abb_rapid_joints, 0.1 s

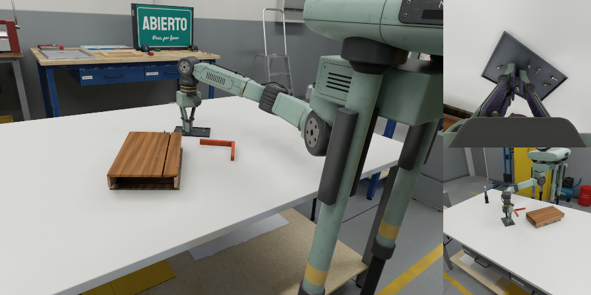R joints 27 85 -73 61 77 -102 34, 879 29 24, 0 1 -100, -2 -100 -1, 6. Torso joints 562. Base. Camera -174 598 460, 75 -53 -40, -56 -83 5
MoveAbsJ [26.8,84.9,-72.7,61.4,77.4,-102.4,33.5], vmax, fine, tool0;
g_MoveTo 5.8;
Set_torso [562.1];
Set_base [0.0,0.0,0.0];

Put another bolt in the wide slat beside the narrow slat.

MoveAbsJ [27.0,85.8,-71.3,63.8,78.1,-104.5,37.7], vmax, fine, tool0;
g_MoveTo 0.0;
Set_base [0.0,0.2,0.0];
